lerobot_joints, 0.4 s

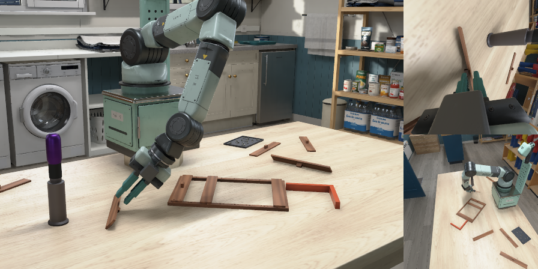R joints -6 67 -29 111 -26 26 49, 316 -285 804, -38 -55 -74, -42 -62 67, 15. Camera 1345 -839 1243, -77 59 -24, 61 79 1
{"j1.pos": -5.9, "j2.pos": 66.6, "j3.pos": -29.2, "j4.pos": 110.8, "j5.pos": -25.9, "j6.pos": 26.5, "j7.pos": 49.0, "grip.pos": 16}

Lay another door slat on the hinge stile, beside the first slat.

{"j1.pos": -5.6, "j2.pos": 69.2, "j3.pos": -29.7, "j4.pos": 110.8, "j5.pos": -26.3, "j6.pos": 23.7, "j7.pos": 49.6, "grip.pos": 16}
